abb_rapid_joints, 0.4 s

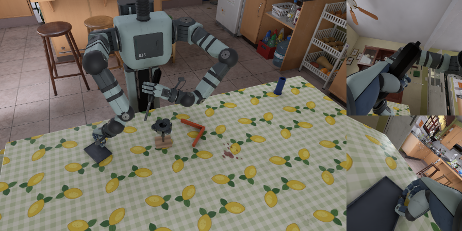R joints 106 12 21 91 65 -36 127, 386 -332 4, 3 -21 -98, -90 -44 7, 4, tips 15 27 90, 15 51 92, 6 37 62, -8 34 55. L joints 87 24 46 102 -60 -36 -38, 324 -76 240, -73 -68 -7, -48 58 -66, 0, tips 12 -47 98, 18 -44 104, 3 -42 103, -11 -42 103. Torso joints 682. Base. Camera 1211 -265 882, -69 25 -68, 34 94 1
T_ROB_R: MoveAbsJ [106.0,12.0,20.8,90.7,65.2,-36.2,127.0], vmax, fine, tool0;
T_ROB_R: g_MoveTo 4.0;
T_ROB_R: Set_thumb [14.5,27.4,90.2];
T_ROB_R: Set_index [15.4,51.3,91.7];
T_ROB_R: Set_middle [5.6,36.6,62.1];
T_ROB_R: Set_ring [-8.4,33.9,55.5];
T_ROB_L: MoveAbsJ [86.7,24.1,46.2,102.2,-59.7,-35.7,-37.9], vmax, fine, tool0;
T_ROB_L: g_MoveTo 0.0;
T_ROB_L: Set_thumb [11.9,-47.4,98.1];
T_ROB_L: Set_index [17.7,-43.9,104.1];
T_ROB_L: Set_middle [3.4,-42.1,102.6];
T_ROB_L: Set_ring [-10.8,-42.2,102.5];
Set_torso [682.4];
Set_base [0.0,0.0,0.0];

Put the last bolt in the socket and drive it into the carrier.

T_ROB_R: MoveAbsJ [105.6,12.0,20.7,90.4,65.0,-35.9,127.1], vmax, fine, tool0;
T_ROB_R: g_MoveTo 3.6;
T_ROB_R: Set_thumb [14.6,27.9,90.3];
T_ROB_R: Set_index [15.4,51.0,91.7];
T_ROB_R: Set_middle [5.6,36.7,61.7];
T_ROB_R: Set_ring [-8.5,33.9,54.9];
T_ROB_L: MoveAbsJ [87.0,24.1,46.1,102.3,-59.5,-35.6,-38.1], vmax, fine, tool0;
T_ROB_L: Set_thumb [21.6,-51.7,96.9];
T_ROB_L: Set_index [16.4,-36.1,100.8];
T_ROB_L: Set_middle [3.9,-41.3,102.5];
T_ROB_L: Set_ring [-10.4,-41.0,101.8];
Set_base [-0.1,-0.2,0.0];
